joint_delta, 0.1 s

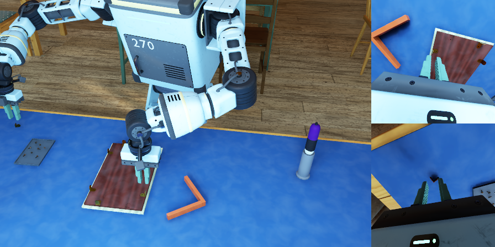R joints 65 78 -68 94 79 -68 7, 403 -517 50, 1 0 -100, -18 98 0, 26. L joints 96 32 -94 85 80 -78 71, 533 177 91, 0 0 -100, 29 -96 0, 12. Torso joints 460. Base. Camera 1200 628 878, -74 -34 -59, -42 91 0

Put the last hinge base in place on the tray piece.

R499498501498500500522505
